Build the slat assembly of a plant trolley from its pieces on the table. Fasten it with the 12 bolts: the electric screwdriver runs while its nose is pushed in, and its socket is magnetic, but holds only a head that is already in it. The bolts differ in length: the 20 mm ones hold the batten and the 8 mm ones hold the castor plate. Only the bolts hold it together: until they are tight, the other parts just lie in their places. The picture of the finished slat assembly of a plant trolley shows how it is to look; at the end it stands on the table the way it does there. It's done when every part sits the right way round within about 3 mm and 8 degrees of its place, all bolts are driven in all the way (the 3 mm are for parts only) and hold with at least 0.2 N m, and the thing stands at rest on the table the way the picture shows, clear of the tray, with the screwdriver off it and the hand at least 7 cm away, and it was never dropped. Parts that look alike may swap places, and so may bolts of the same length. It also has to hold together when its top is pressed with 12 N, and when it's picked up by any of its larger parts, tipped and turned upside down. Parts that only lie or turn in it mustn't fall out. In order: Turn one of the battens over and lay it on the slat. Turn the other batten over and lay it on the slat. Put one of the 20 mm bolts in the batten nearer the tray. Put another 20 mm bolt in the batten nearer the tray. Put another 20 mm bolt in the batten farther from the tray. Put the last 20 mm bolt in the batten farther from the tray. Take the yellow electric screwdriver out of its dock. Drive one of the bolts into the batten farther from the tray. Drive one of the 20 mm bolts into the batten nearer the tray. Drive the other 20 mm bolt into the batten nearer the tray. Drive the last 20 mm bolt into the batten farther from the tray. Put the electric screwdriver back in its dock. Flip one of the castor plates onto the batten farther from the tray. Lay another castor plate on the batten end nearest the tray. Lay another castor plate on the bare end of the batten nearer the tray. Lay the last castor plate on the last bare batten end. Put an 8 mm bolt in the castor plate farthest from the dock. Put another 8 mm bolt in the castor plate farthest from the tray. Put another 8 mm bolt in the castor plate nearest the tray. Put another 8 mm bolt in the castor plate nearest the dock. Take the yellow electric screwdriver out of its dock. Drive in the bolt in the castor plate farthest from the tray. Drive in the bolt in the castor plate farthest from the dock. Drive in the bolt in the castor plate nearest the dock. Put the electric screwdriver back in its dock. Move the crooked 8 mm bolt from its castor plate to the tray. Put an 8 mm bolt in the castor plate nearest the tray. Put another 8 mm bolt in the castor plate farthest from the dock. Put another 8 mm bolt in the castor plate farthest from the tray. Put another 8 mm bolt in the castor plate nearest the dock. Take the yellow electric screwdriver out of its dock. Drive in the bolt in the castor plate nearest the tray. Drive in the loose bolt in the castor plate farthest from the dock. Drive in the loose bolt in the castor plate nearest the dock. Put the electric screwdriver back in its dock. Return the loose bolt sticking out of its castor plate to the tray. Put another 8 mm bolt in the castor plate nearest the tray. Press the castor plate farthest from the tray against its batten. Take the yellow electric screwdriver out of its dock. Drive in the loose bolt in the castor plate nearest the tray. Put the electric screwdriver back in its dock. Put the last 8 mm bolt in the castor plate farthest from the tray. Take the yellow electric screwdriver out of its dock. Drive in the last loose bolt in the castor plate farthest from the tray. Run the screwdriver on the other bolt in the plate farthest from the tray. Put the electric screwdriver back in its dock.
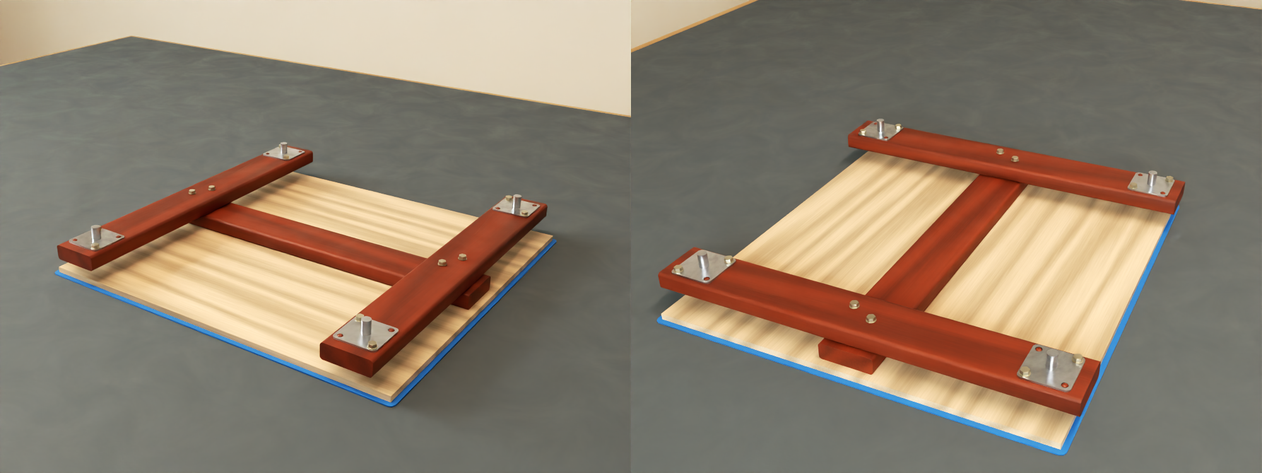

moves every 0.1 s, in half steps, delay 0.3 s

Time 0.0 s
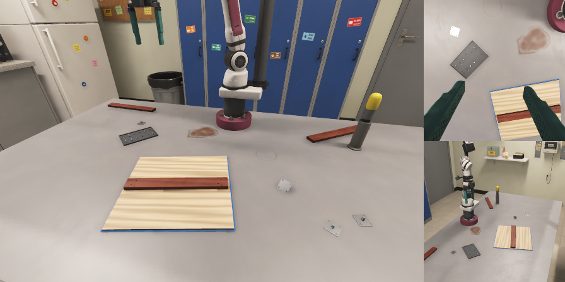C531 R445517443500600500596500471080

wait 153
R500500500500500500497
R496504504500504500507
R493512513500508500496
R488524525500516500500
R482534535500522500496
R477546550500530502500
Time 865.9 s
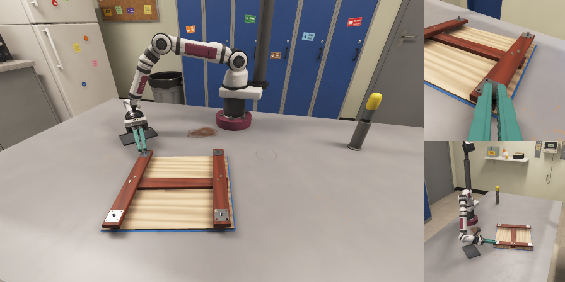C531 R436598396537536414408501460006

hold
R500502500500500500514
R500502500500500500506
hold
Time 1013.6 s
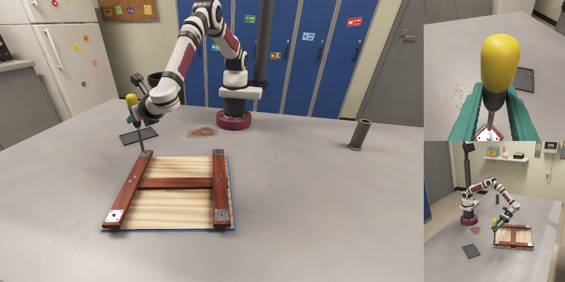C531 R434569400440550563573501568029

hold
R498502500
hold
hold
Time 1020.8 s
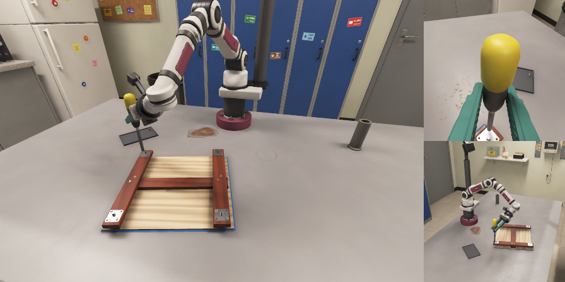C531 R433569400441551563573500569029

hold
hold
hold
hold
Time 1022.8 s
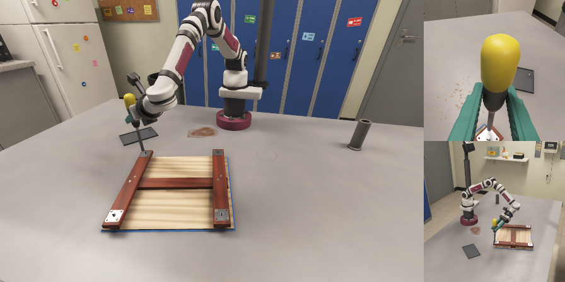C531 R433569400441551563573500569029

hold
hold
hold
hold
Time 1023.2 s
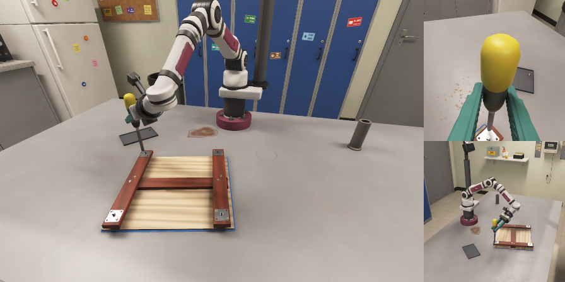C531 R433569400441551563573500569029

hold
hold
R498500500
hold
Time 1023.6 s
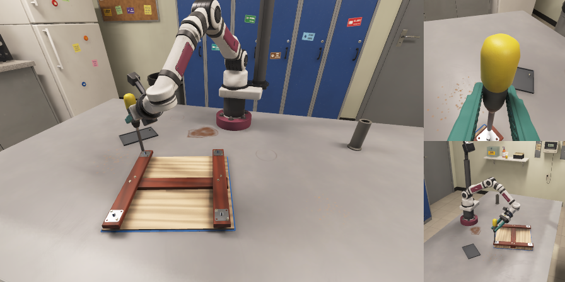C531 R433569400441551563573500569029

hold
R498502502
hold
hold
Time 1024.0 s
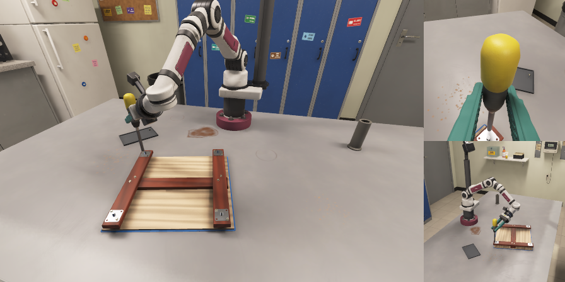C531 R433568400441551563573500569029

R498502500
hold
hold
hold
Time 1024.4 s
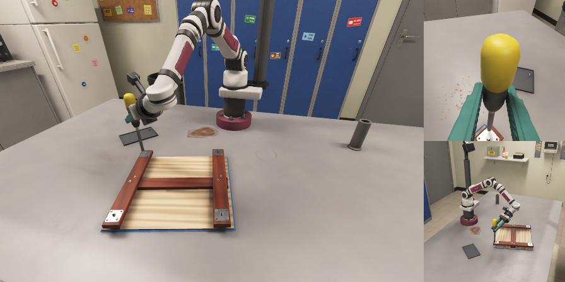C531 R433568400441551562573500569029

hold
hold
hold
hold
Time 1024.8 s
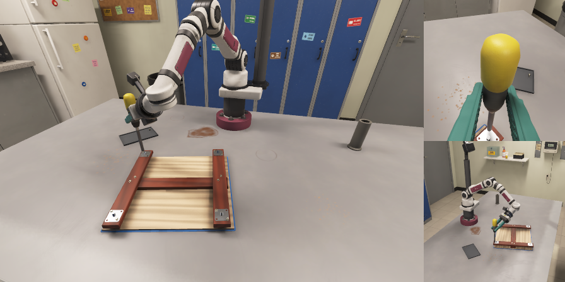C531 R433568400441551563573500569029

hold
hold
hold
hold
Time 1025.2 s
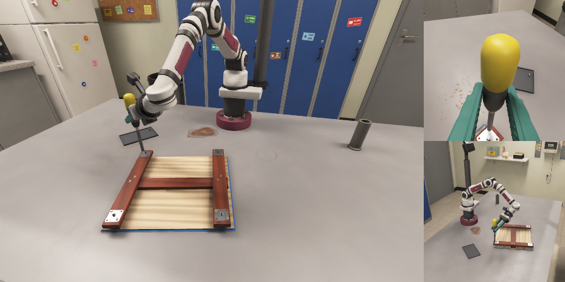C531 R433568400441551563573500569029

hold
hold
hold
hold
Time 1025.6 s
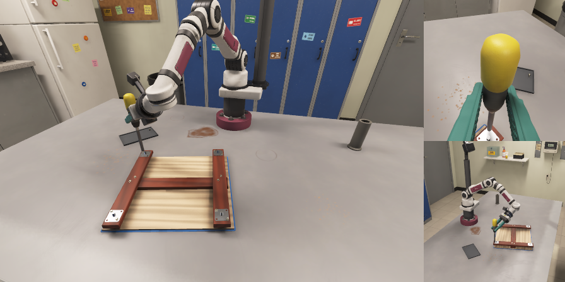C531 R433568400441551563573500569029

hold
hold
hold
hold
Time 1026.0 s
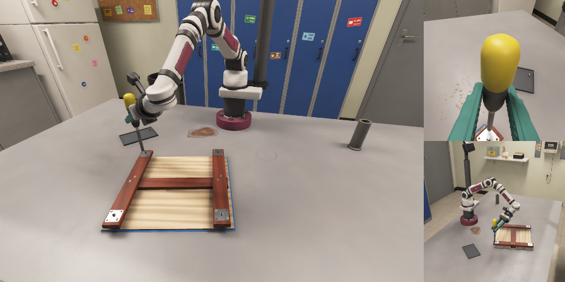C531 R433568400441551563573500569029

hold
hold
hold
hold
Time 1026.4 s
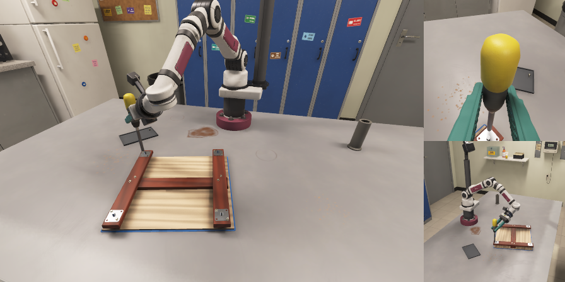C531 R433568400441551563573500569029

hold
hold
hold
hold
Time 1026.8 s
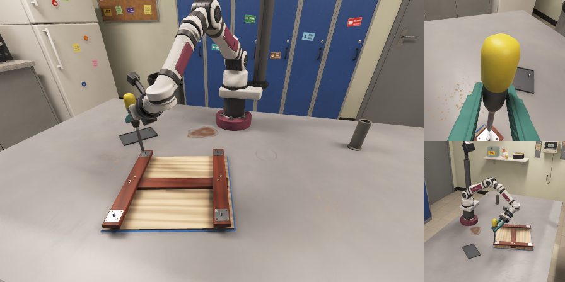C531 R433568400441551563573500569029

hold
hold
hold
hold
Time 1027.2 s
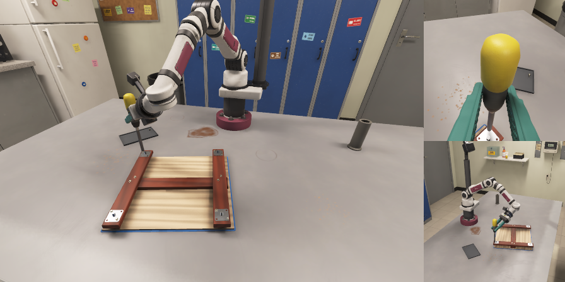C531 R433568400441551563573500569029

hold
hold
hold
hold
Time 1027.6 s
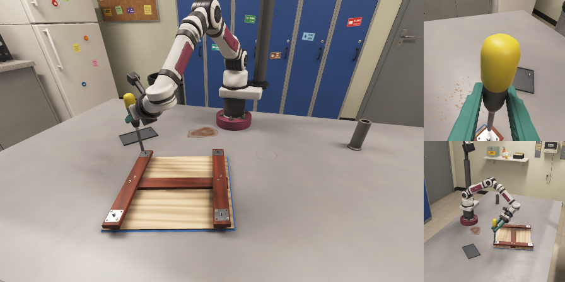C531 R433568400441551563573500569029

hold
hold
hold
hold
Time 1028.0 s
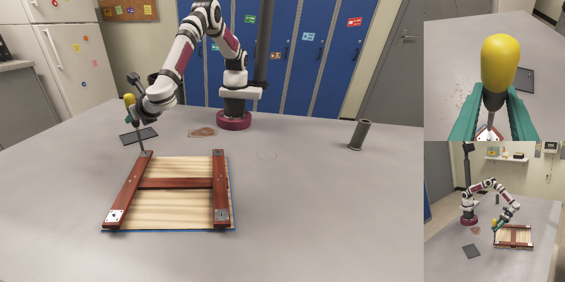C531 R433568400441551563573500569029

hold
hold
hold
hold
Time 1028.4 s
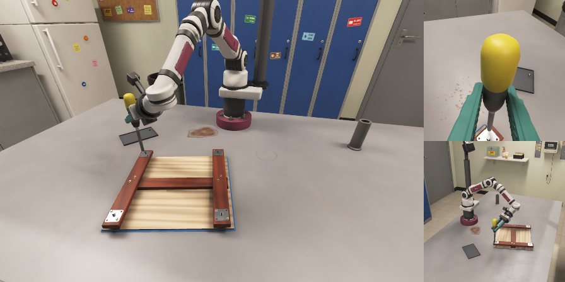C531 R433568400441551563573500569029

hold
hold
hold
hold
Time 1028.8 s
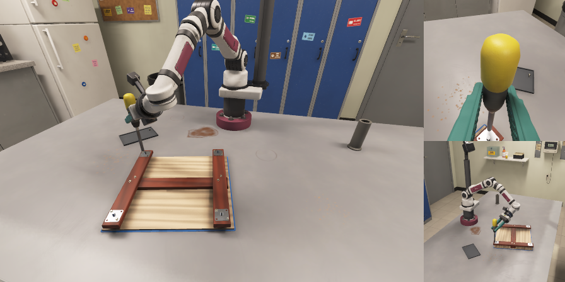C531 R433568400441551563573500569029

hold
hold
hold
hold
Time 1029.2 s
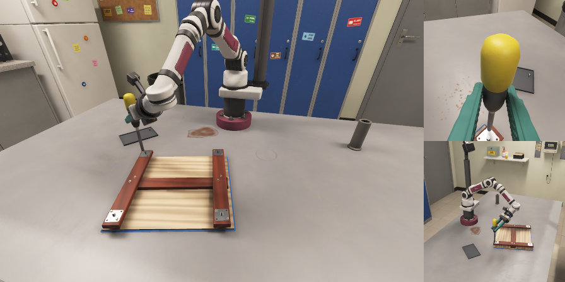C531 R433568400441551563573500569029

hold
hold
hold
hold
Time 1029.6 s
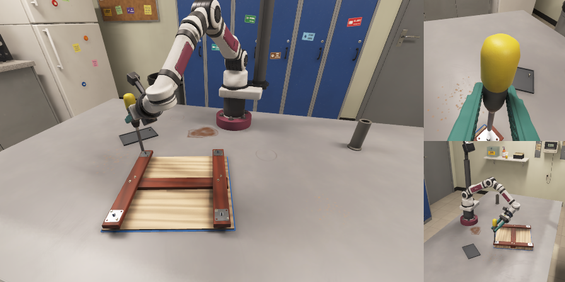C531 R433568400441551563573500569029

hold
R498500500
hold
R498500498
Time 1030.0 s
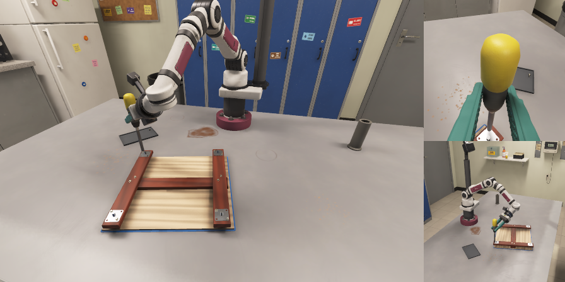C531 R433568400441551563573500569029

hold
hold
hold
hold
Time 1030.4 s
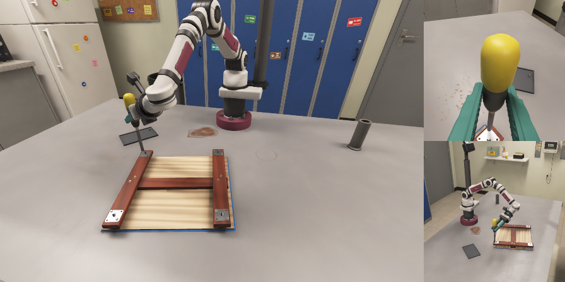C531 R433568399441551563573500569029

hold
hold
hold
hold
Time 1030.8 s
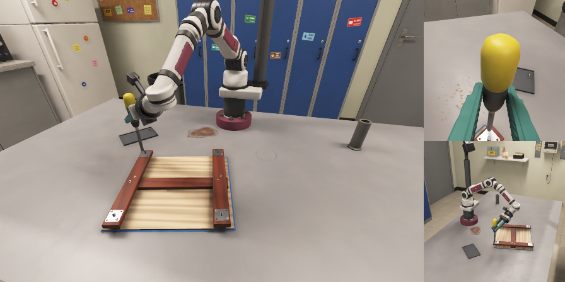C531 R433568399441551563573500569029

hold
hold
hold
hold
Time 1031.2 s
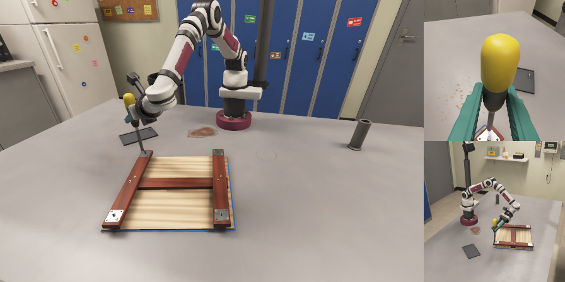C531 R433568399441551563573500569029

hold
hold
hold
hold
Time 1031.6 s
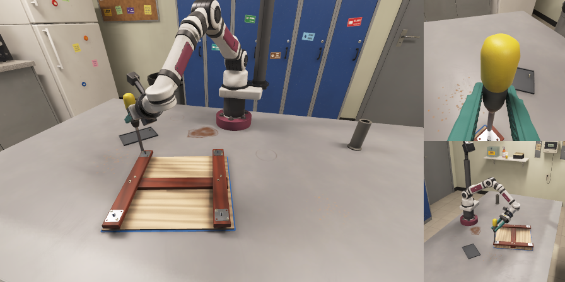C531 R433568399441551563573500569029

hold
hold
hold
hold
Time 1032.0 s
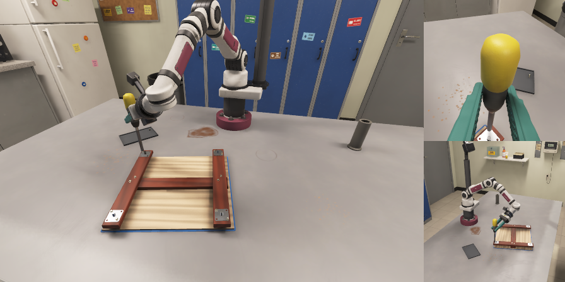C531 R433568399441551563573500569029

hold
hold
hold
hold
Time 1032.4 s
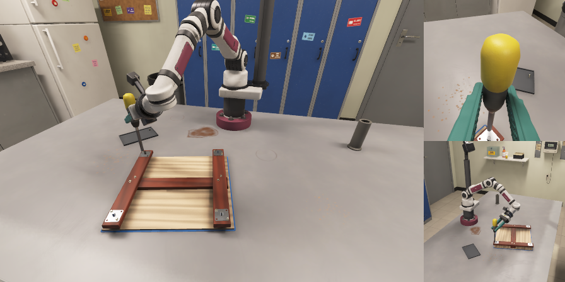C531 R433568399441551563573500569029

hold
hold
hold
hold
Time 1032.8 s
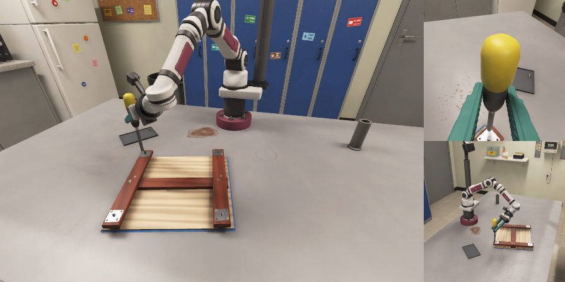C531 R433568399441551563573500569029

hold
hold
hold
hold
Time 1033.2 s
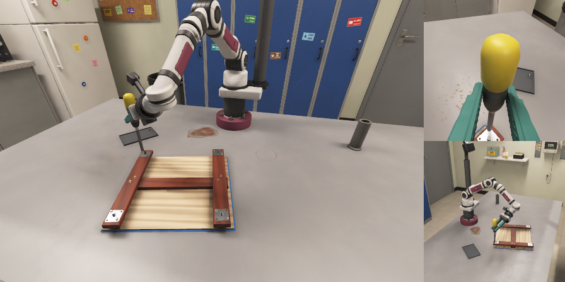C531 R433568399441551563573500569029

hold
hold
hold
hold
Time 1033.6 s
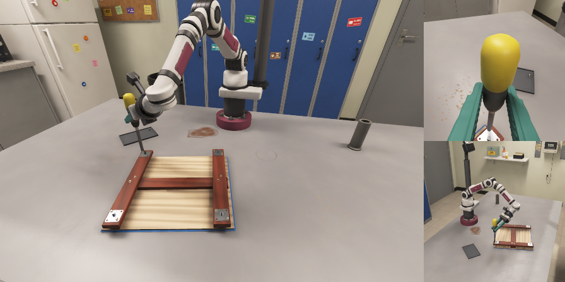C531 R433568399441551563573500569029

hold
hold
hold
hold
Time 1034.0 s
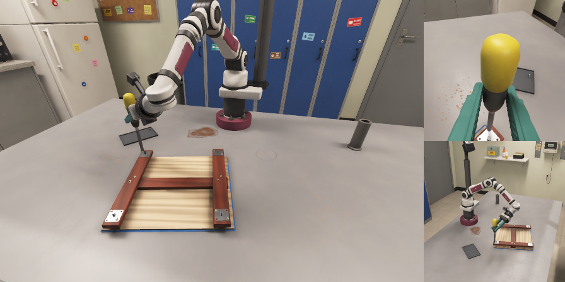C531 R433568399441551563573500569029

hold
hold
hold
hold
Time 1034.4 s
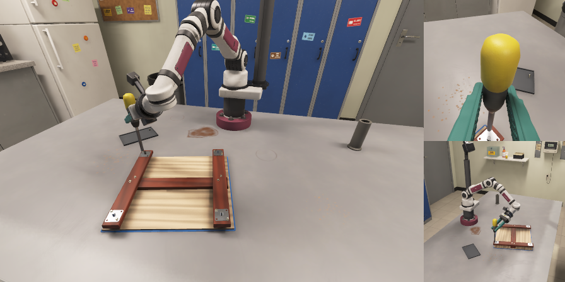C531 R433568399441551563573500569029

hold
hold
hold
hold
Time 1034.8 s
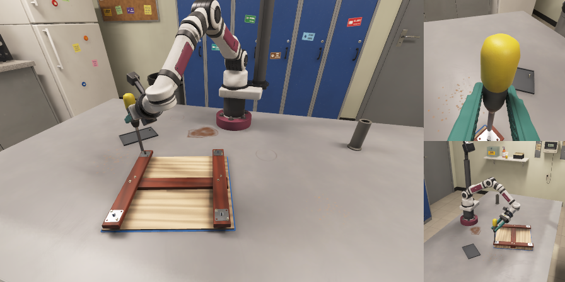C531 R433568399441551563573500569029

hold
hold
hold
hold
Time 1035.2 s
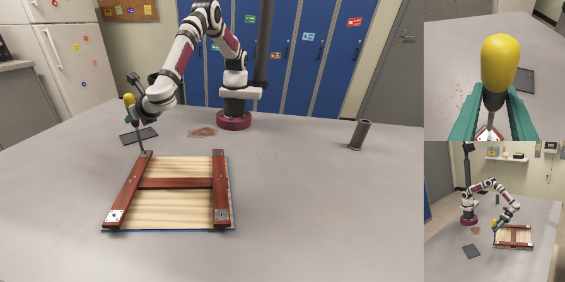C531 R433568399441551563573500569029

hold
hold
hold
hold
